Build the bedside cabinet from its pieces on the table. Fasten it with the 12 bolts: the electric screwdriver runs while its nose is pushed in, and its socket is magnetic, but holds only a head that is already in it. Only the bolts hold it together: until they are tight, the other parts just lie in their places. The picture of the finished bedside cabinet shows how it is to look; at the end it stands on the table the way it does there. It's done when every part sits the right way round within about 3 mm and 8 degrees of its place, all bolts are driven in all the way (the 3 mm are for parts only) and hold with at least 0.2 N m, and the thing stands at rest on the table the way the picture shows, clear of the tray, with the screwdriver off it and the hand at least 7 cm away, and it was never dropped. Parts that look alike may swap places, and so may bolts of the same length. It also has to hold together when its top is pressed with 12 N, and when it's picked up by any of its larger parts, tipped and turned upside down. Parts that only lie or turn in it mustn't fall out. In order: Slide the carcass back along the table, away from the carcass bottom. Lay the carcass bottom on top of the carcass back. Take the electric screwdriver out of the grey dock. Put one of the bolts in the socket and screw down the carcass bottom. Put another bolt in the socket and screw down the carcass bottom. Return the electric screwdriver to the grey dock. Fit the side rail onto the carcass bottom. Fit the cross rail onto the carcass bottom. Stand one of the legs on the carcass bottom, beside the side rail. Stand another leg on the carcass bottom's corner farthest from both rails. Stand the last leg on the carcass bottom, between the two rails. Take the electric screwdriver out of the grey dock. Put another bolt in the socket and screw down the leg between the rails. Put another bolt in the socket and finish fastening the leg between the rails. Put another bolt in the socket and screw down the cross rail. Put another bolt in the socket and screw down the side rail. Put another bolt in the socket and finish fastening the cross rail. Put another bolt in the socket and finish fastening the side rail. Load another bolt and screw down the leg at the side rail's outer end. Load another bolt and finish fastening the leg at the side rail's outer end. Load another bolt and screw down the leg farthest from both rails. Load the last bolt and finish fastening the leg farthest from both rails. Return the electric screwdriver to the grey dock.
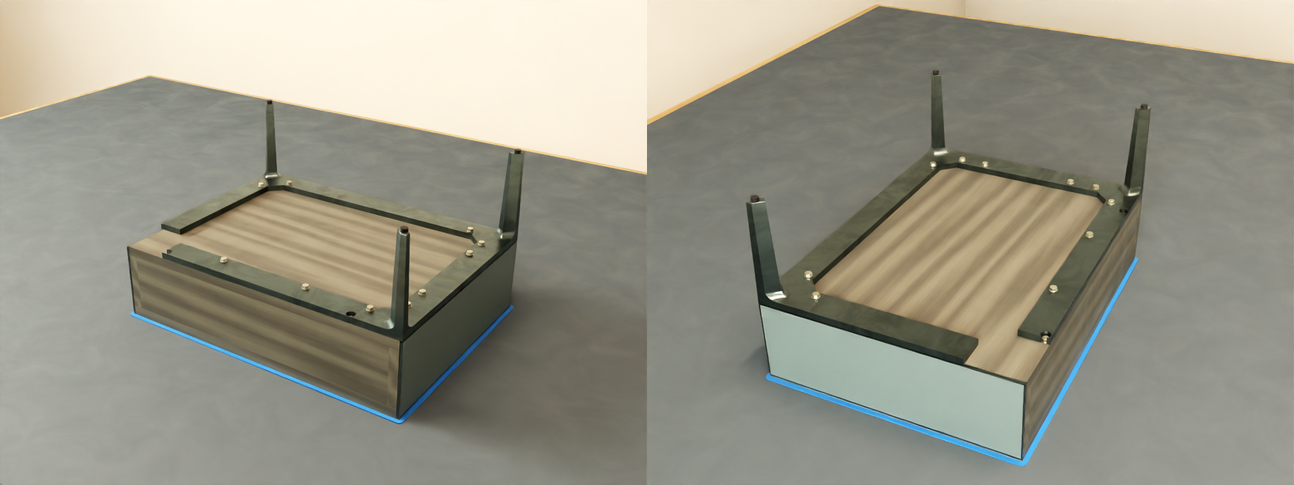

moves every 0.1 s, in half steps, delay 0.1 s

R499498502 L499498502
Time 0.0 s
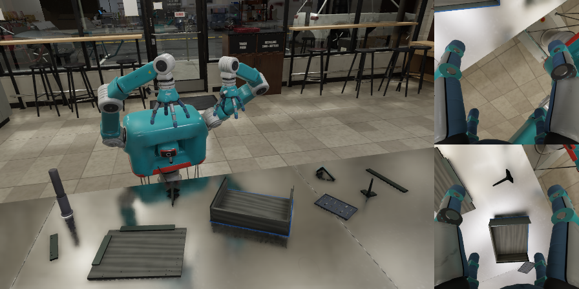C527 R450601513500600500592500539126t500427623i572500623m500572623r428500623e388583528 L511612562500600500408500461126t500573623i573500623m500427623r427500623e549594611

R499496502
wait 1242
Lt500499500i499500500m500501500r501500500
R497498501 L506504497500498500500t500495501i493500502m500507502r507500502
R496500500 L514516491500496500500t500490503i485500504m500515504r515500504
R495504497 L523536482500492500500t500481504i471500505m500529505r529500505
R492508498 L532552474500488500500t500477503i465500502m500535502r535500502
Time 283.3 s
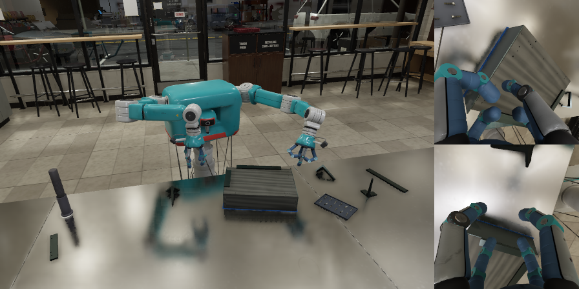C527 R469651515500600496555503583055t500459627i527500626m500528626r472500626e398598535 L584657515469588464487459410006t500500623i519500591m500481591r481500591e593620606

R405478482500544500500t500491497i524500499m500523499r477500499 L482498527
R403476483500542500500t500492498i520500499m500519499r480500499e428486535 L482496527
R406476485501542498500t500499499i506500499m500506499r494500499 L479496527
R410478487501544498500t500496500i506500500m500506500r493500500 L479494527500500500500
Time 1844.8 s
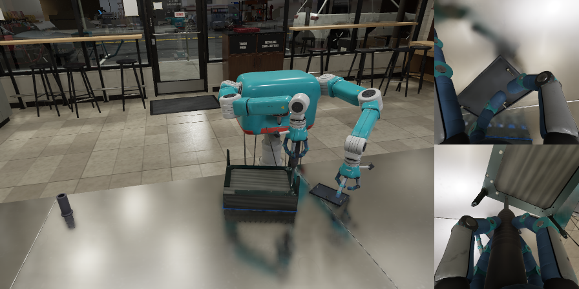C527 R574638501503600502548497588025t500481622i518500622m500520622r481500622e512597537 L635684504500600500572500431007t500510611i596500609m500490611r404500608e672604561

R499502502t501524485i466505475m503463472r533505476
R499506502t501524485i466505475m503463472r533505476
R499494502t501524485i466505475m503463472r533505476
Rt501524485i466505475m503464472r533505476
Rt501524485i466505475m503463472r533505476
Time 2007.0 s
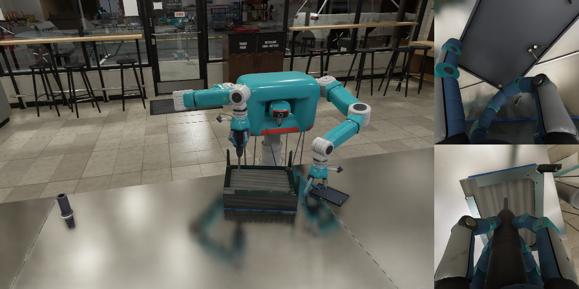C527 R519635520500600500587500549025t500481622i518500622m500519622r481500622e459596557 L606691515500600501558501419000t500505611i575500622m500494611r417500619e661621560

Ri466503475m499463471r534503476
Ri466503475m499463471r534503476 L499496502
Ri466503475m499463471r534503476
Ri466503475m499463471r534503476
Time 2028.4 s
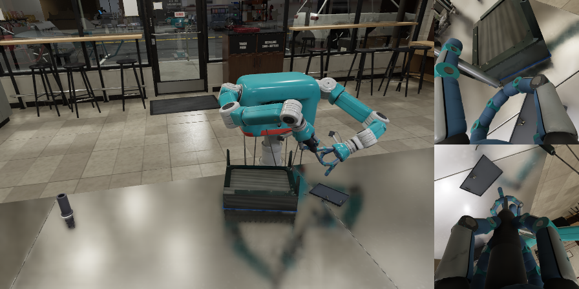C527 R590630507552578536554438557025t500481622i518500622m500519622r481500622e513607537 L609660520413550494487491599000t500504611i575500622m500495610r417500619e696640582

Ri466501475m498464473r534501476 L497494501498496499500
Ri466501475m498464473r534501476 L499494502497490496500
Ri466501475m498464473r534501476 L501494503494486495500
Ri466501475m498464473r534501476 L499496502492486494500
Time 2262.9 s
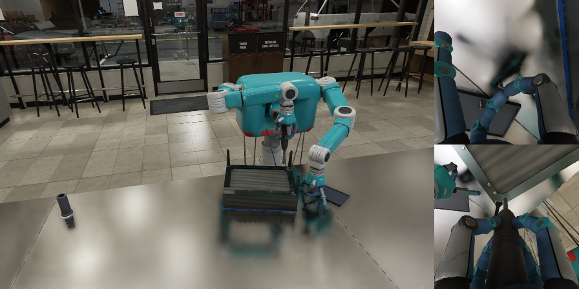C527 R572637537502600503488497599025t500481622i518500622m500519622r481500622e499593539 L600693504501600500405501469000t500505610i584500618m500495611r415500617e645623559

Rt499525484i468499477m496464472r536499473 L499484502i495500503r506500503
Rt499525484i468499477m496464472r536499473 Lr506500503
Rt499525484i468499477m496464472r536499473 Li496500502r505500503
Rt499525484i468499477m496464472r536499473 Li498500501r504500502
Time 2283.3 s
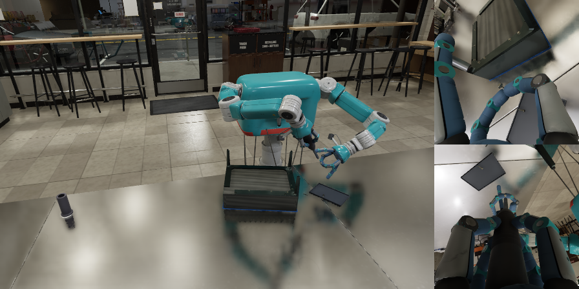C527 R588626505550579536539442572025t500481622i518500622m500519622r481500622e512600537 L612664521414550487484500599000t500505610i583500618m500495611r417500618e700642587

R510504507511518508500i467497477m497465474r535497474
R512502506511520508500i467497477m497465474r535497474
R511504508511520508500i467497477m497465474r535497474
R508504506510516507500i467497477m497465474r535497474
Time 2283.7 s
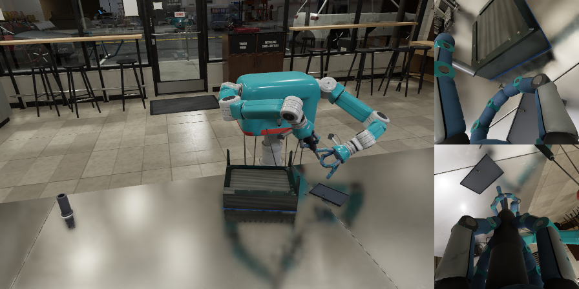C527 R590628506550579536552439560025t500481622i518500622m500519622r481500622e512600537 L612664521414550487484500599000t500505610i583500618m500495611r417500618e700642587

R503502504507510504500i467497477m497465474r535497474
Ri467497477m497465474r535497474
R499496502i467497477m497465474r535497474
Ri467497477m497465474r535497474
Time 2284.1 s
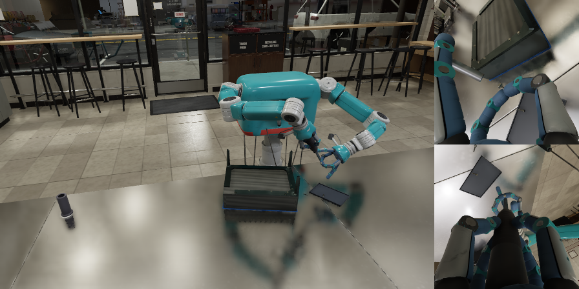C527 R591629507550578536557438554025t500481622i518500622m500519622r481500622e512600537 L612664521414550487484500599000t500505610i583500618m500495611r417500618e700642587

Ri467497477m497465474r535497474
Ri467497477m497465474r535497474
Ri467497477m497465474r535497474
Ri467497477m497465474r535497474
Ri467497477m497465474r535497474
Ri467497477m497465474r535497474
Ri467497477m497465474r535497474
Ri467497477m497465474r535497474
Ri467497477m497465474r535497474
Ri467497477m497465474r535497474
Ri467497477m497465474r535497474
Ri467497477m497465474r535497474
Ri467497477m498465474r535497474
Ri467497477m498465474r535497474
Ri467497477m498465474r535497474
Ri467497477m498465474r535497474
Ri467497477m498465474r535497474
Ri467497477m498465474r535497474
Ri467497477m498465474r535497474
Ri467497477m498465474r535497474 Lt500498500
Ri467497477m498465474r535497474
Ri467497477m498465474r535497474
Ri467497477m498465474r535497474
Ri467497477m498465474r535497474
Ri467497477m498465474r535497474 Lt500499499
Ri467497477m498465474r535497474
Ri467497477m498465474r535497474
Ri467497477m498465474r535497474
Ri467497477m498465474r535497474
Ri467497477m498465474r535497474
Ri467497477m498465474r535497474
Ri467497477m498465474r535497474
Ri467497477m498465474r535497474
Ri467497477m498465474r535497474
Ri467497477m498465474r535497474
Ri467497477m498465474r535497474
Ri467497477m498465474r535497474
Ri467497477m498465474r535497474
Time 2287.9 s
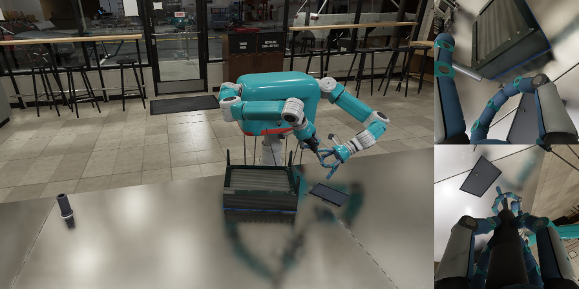C527 R591629507550578536557438554025t500481622i518500622m500519622r481500622e512600537 L612664521414550487484500599000t500505610i583500618m500495611r417500618e700642587

Ri467497477m498465474r535497474
Ri467497477m498465474r535497474
Ri467497477m498465474r535497474
Ri467497477m498465474r535497474
Ri467497477m498465474r535497474
Ri467497477m498465474r535497474
Ri467497477m498465474r535497474
Ri467497477m498465474r535497474
Ri467497477m498465474r535497474 L499496502
Ri467497477m498465474r535497474 L498490499502502501500
Ri467497477m498465474r535497474 L496482498506502501500
Ri467497477m498465474r535497474 L495480497508502502500
Ri467497477m498465474r535497474 L494484499508502502500
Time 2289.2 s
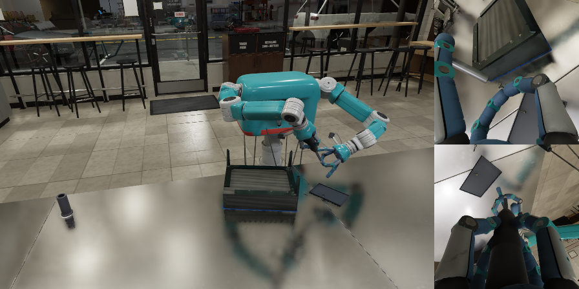C527 R591629507550578536557438554025t500481622i518500622m500519622r481500622e512600537 L611662521414549490486496599000t500505610i583500618m500495611r417500618e698640585

Ri467497477m498465474r535497474 L494486499506502501500
Ri467497477m498465474r535497474 L496488500504504500500
Ri467497477m498465474r535497474 L496490500504502500500
Ri467497477m498465474r535497474
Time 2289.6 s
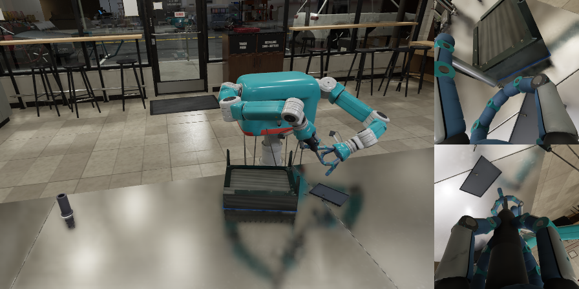C527 R591629507550578536557438554025t500481622i518500622m500519622r481500622e512600537 L610660520413549493487491599000t500505610i583500618m500495611r417500618e697639583

Ri467497477m498465474r535497474 L497494501
Ri467496476m498465474r535497474 L497494501
Ri467496476m498465474r535497474 L497494501
Ri467496477m498465474r535497474 L497494501500498500500
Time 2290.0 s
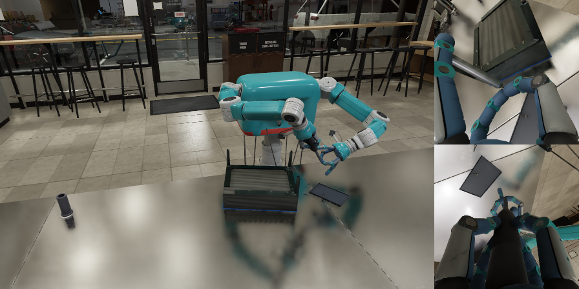C527 R591629507550578536557438554025t500481622i518500622m500519622r481500622e512600537 L609659520413549493487491599000t500505610i583500618m500495611r417500618e697639583

Ri467496477m498465474r535497474 L497494501497494496500
Ri467496476m498465474r535497474 L499494502494488495500
Ri467496476m498465474r535497474 L499494502492484494500
Ri467496476m498465474r535497474 L501496503494486495500
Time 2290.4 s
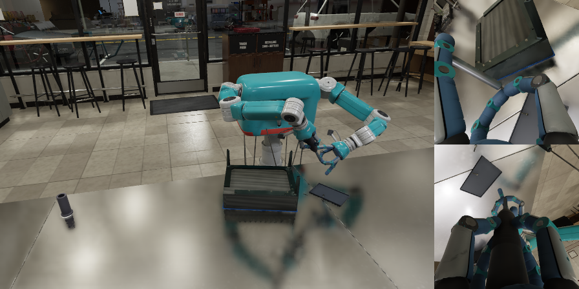C527 R591629507550578536557438554025t500481622i518500622m500519622r481500622e512600537 L609659519416552485479495598000t500505610i583500618m500495611r417500618e699637584

Ri467496476m498465474r535497474 L500496504499494497500
Ri467496476m498465474r535497474 L499498502506502501500
Ri467496476m498465474r535497474 L499498502508504502500
Ri467496476m498465474r535497474 L499496502505504503500
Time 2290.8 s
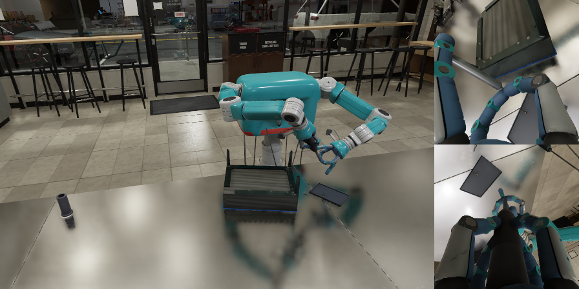C527 R591629507550578536557438554025t500481622i518500622m500519622r481500622e512600537 L609659520416553485478492597000t500505610i583500618m500495611r417500618e699637584

Ri467496476m498465474r535497474
Ri467496476m498465474r535497474
Ri467496476m498465474r535497474
Ri467496476m498465474r535497474
Ri467496476m498465474r535497474
Ri467496476m498465474r535497474
Ri467496476m498465474r535497474
Ri467496476m498465474r535497474
Ri467496476m498465474r535497474
Ri467496476m498465474r535497474
Ri467496476m498465474r535497474
Ri467496476m498465474r535497474
Ri467496476m498465474r535497474
Ri467496476m498465474r535497474
Ri467496476m498465474r535497474
Ri467496476m498465474r535496474
Ri467496476m498465474r535496474
Ri467496476m498465474r535496474
Ri467496476m498465474r535496474
Ri467496476m498465474r535496474
Ri467496476m498465474r535496474
Ri467496476m498465474r535496474
Ri467496476m498465474r535496474
Ri467496476m498465474r535496474 Lt500499500
Ri467496476m498465474r535496474
Ri467496476m498465474r535496474
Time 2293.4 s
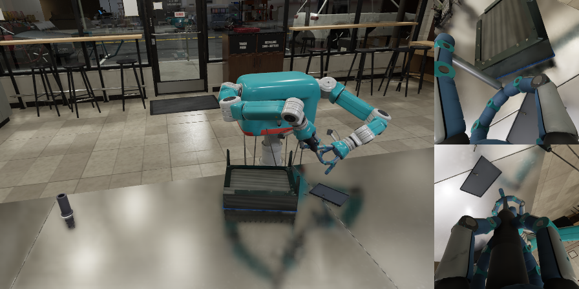C527 R591629507550578536557438554025t500481622i518500622m500519622r481500622e512600537 L609659520416552487479491597000t500505611i583500618m500495611r417500618e699637583

Ri467496476m498465474r535496474
Ri467496476m498465474r535496474
Ri467496476m498465474r535496474
Ri467496476m498465474r535496474
Ri467496476m498465474r535496474
Ri467496476m498465474r535496474
Ri467496476m498465474r535496474
Ri467496476m498465474r535496474 Lm500502498
Ri467496476m498465474r535496474 Lt500501500m500499500
Ri467496476m498465474r535496474 Lt500502500m500498500
Ri467496476m498465474r535496474 Lt500504500m500497500
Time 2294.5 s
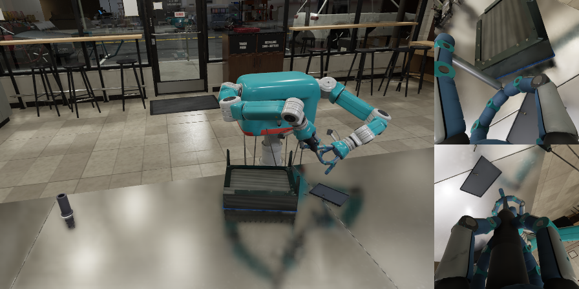C527 R591629507550578536557438554025t500481622i518500622m500519622r481500622e512600537 L609659520416552487479491597000t500506611i583500618m500494611r417500618e699637583

Ri467496476m498465474r535496474 Lt500505500m500495500
Ri467496476m498465474r535496474 Lt500506500i506500497m500493500r495500497
Ri467496476m498466474r535496474 Lt500505500i508500495r491500494
Ri467496476m498466474r535496474 Li510500493r490500493
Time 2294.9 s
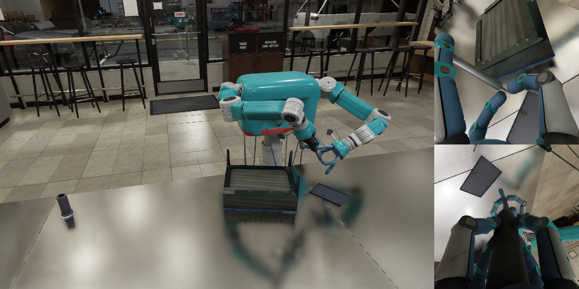C527 R591629507550578536557438554025t500481622i518500622m500519622r481500622e512600537 L609659520416552487479491597009t500511611i584500618m500489611r415500617e699637583

Ri467496476m498466474r535496474 Li513500489r492500494
Ri467496476m498465474r535496474 L499496502i514500488r495500495
Rt500526483i467496476m498466474r535496474 L499496502497502501500i515500488
Ri467496476m498466475r535496474 L500494500495504502500i515500487r498500498
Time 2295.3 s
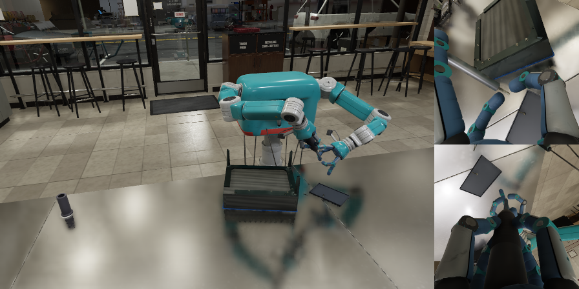C527 R591629507551578536557438554025t500481622i518500622m500519622r481500622e512600537 L609659520415552487480492598014t500513611i594500610m500487611r406500611e699637583

Rt500526484i467496476m498466475r535496474 L500498500493504501500t500500501i507500494
Ri467496476m498466475r535496474 L499500502493504501500i499500501
R499492502i467496477m498466475r535496475 L501498503495502502500i496500505
R496490503i467496476m498466474r535496474 L503500504r497500497
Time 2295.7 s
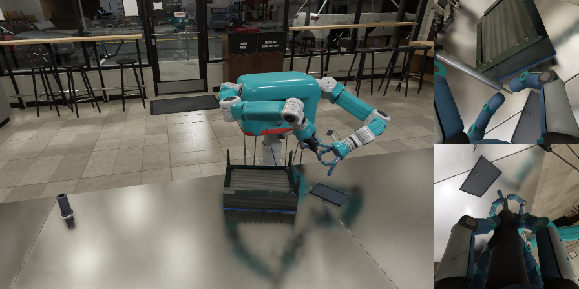C527 R591629507550578536557438554025t500481622i518500622m500519622r481500622e512600537 L609659519415550487482496598014t500513611i599500606m500487611r406500611e698639584

R495488502i467496476m498466474r535496474 L503502504r497500497
R492488498i467496476m498466474r535496474 L503502504
R492484498i467496476m498466474r535496474 L504504505r498500498
R492480498i467496476m498466475r535496474 L507508508
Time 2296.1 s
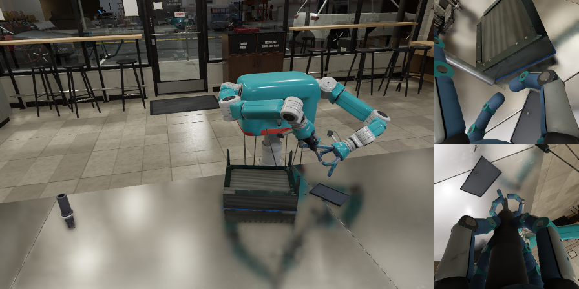C527 R590628506550578536557438554025t500481622i518500622m500519622r481500622e512600537 L610660520415550486482497598014t500513611i596500609m500487611r406500610e699639584

R488482496i467496476m498466475r535496474 L510506507
R485486494i467496476m498466475r535496474 L514502507
R479492496i467496476m498466475r535496474 L519498507r498500498
R477496497i467496476m498466475r535496474 L521492507
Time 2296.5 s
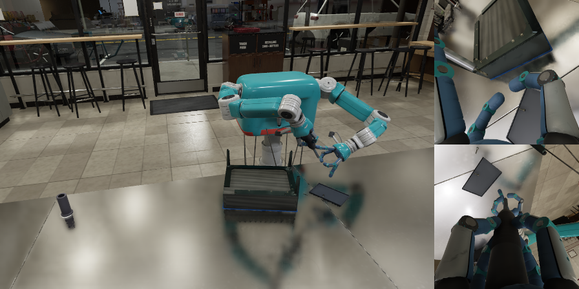C527 R586625505550578536557438554025t500481622i518500622m500519622r481500622e510598537 L613662521415550486482496598014t500513611i595500609m500487611r407500611e701640587

R474500498i467496476m498466475r535496474 L521488507
R474498498497500501500i467496476m498466475r535496474 L520486506r498500498
R480486508493492505500i467496476m498466475r535496474 L512490502505498498500
R485472524486484509500i467496476m498466475r535496474 L504496500513492498500
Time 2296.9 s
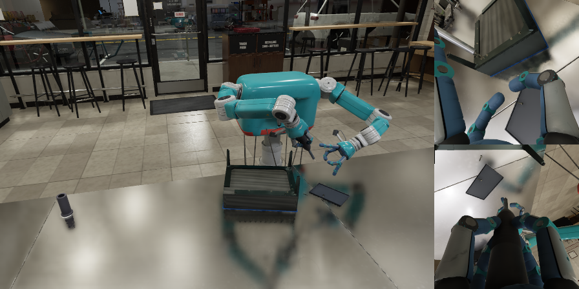C527 R582625504550579535557439556025t500481622i518500622m500519622r481500622e507599537 L617660522415550486482496598014t500513611i595500609m500487611r408500612e703639589

R490462536480480512500i467496476m498466475r535496474e486464506 L498502499522482498500r498500498
R492458541477478513500i467496476m498466475r535496474 L496506495532472494500r496500496e505480491
R490456545476476512500i467496476m498466475r535496474e488458510 L497510494540466492500
R487462543477476513500t500526483i467496476m498466475r535496474 L498514495545464492500
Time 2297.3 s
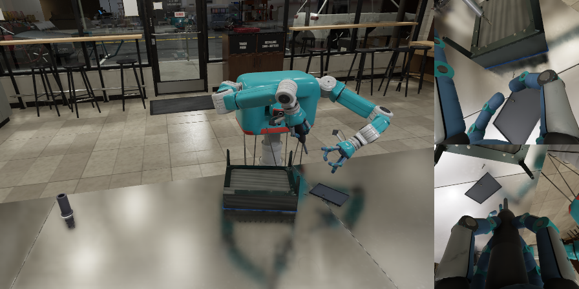C527 R579618513535589528550457575025t500481622i518500622m500519622r481500622e504591539 L617663521420558484463474589014t500513611i595500609m500487611r408500612e703635586

R487450543476476512500i467496476m498466475r535496474 L497504492545462492500
R488454545477474515500i467496476m498466475r535496474 L496508495547462493500i501500499m500501501
R491460547478474516500i467496476m498466475r535496474 L496510495547460493500r497500497
R491470547481476515500i467496476m498466475r535496474 L495512493548460491500m500501500
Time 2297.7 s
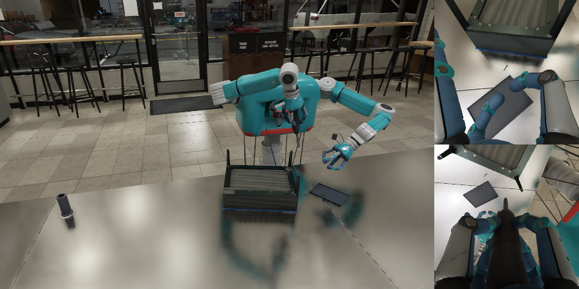C527 R576609522521596517538476589025t500481622i518500622m500519622r481500622e503582541 L616665519428568483439450561013t500513611i595500610m500487611r408500612e702629582

R488480553483474516500i467496476m498466475r535496474 L495510493548462491500i502500498
R489488555482474518500i467496476m498466475r535496474e500472509 L494510495547462493500t500499500
R491502552485476517500i467496476m498466475r535496474 L497510494542458493500
R492516545487478516500i467496476m498466475r535496474e496482507 L498510495539454491500
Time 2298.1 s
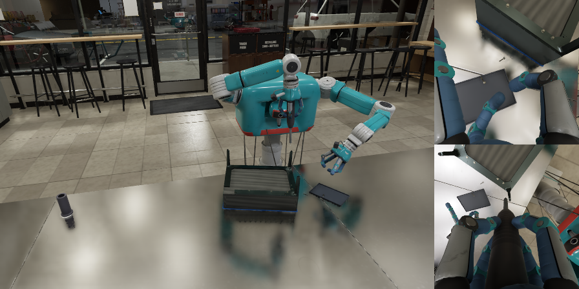C527 R574607532506600506522493597025t500481622i518500622m500519622r481500622e503577543 L616668517437576488423439520012t500513611i595500610m500487611r409500613e697624577

R491542534492484511500i467496476m498466475r535496474e492488507 L497512494535450489500
R493562521495492506500i467496476m498466475r535496474 L495510493532448490500i501500499r495500496
R495578509i467496476m498466475r535496474 L497510494531448489500i502500498r497500497
R497586501500498500500i467496476m498466475r535496474e489542487 L497510492531448489500r497500497
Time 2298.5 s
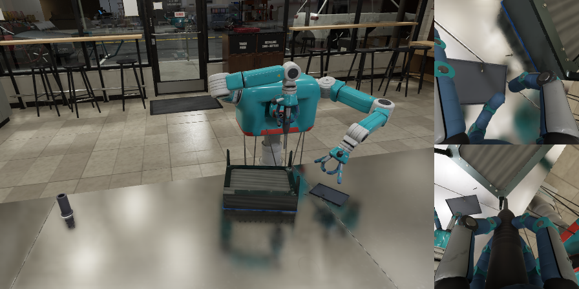C527 R572621537500600502515498599025t500481622i518500622m500519622r481500622e501579542 L615671515448584487420446474012t500512611i595500610m500488611r407500611e694620573

R500576500i467496476m498466475r535496474 L497510492532448490500r497500497
R500556500i467496476m498466475r535496474 L495508493530448491500t500499500i502500498m500501500
R501536503i467496476m498466475r535496474 L495510493530448491500r497500497
R501522503i467496476m498466475r535496474 L496512495532448490500r497500497
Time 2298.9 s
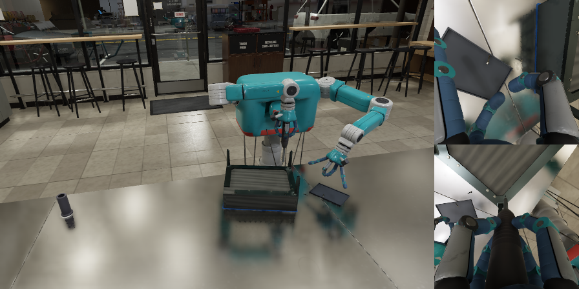C527 R572635537500600502514498599025t500481622i518500622m500519622r481500622e500586540 L614674513459591489435463433011t500512611i595500610m500488611r408500612e688617569

R501508503i467496476m498466475r535496474 L497512494531448489500
Ri467496476m498466475r535496474 L497512492526446489500i502500498r496500496
Ri467496476m498466475r535496474 L497512494520444488500i503500497r497500497
Ri467496476m498466475r535496474 L497512494515442488500e473484486
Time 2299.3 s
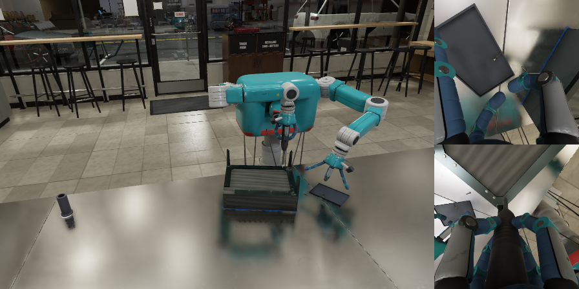C527 R572637537500600502514498599025t500481622i518500622m500519622r481500622e500587540 L614678511470595494467483407010t500512611i594500610m500488611r408500612e681615565

Ri467496476m498466475r535496474 L497510492511442488500
Ri467496476m498466475r535496474 L495510493511442488500t500499500i502500498m500501500r495500496
Ri467496476m498466475r535496474 L494512495512442486500i503500497r496500497
R499496502i467496476m498466475r535496474 L494512495512442486500
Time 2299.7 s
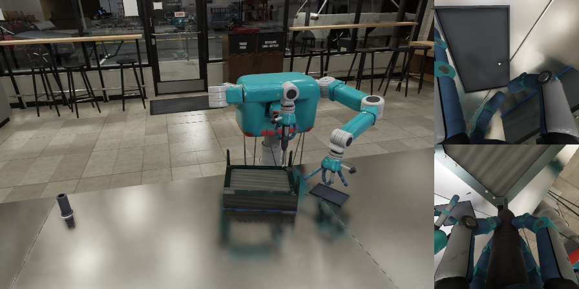C527 R572637537500600502514498599025t500481622i518500622m500519622r481500622e500587540 L613681509483598492509494401009t500511611i594500610m500489611r406500611e674613562

Ri467496476m498466475r535496474 L497510494511440488500r497500497
Ri467496476m498466475r535496474 L497510494511440488500i502500498r498500498
Ri467496476m498466475r535496474 L494510495511444488500i503500497
Ri467496476m498466475r535496474 L494510495511450488500
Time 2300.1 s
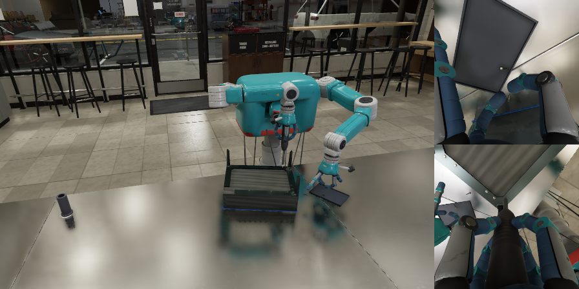C527 R572637537500600502514498599025t500481622i518500622m500519622r481500622e500587540 L612684508494600496546499411008t500511611i594500610m500489611r404500609e668613560

Ri467496476m498466475r535496474 L497506496509462491500
Ri467496476m498466475r535496474 L498500499505476496500
Ri467496476m498466475r535496474 L500498500501488498500
Ri467496476m498466475r535496474
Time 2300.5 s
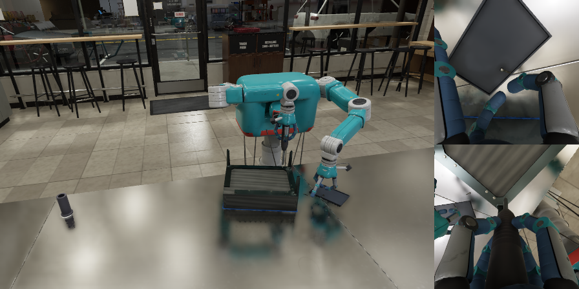C527 R572637537500600502514498599025t500481622i518500622m500519622r481500622e500587540 L612686507500600500567500426008t500511611i594500610m500489611r404500608e660614558

Ri467496476m498466475r535496474
Ri467496476m498466475r535496474
Ri467496476m498466475r535496474
Ri467496476m498466475r535496474
Ri467496476m498466475r535496474
Ri467496476m498466475r535496474
Ri467496476m498466475r535496474
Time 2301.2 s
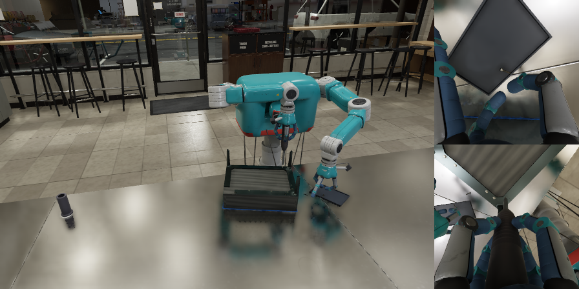C527 R572637537500600502514498599025t500481622i518500622m500519622r481500622e500587540 L612686507500600500567500426008t500511611i594500610m500489611r404500608e660614558

Ri467496476m498466475r535496474 L499496502
Ri467496476m498466475r535496474
Ri467496476m498466475r535496474
Ri467496476m498466475r535496474
Ri467496476m498466475r535496474
Ri467496476m498466475r535496474
Ri467496476m498466475r535496474
Ri467496476m498466475r535496474
Ri467496476m498466475r535496474
Ri467496476m498466475r535496474
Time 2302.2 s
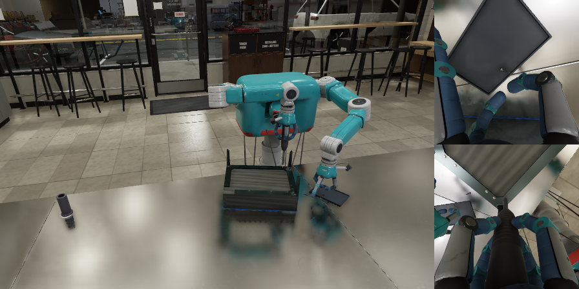C527 R572637537500600502514498599025t500481622i518500622m500519622r481500622e500587540 L612686507500600500567500426008t500511611i594500610m500489611r404500608e660614558

Ri467496476m498466475r535496474
Ri467496476m498466475r535496474
R501496503i467496476m498466475r535496474
R502500501i467496476m498466475r535496474
R502502501i467496476m498466475r535496474
Ri467496476m498466475r535496474
